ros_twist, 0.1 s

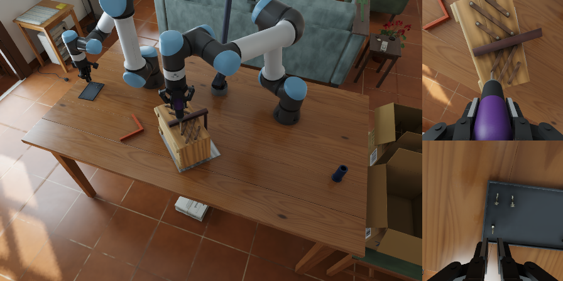R 217 -764 49, 0 0 -100, 97 22 0, 12. L 520 -3 382, 0 0 -100, -50 87 0, 35. Camera 1204 375 1169, -57 -20 -80, -34 94 0

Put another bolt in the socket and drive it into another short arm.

right_twist: {linear: {x: 0.000, y: 0.000, z: 0.000}, angular: {x: 0.00, y: 0.00, z: 0.00}}
right_gripper: {position: 0.012}
left_twist: {linear: {x: -0.003, y: 0.006, z: -0.020}, angular: {x: 0.00, y: 0.00, z: 0.00}}
left_gripper: {position: 0.026}
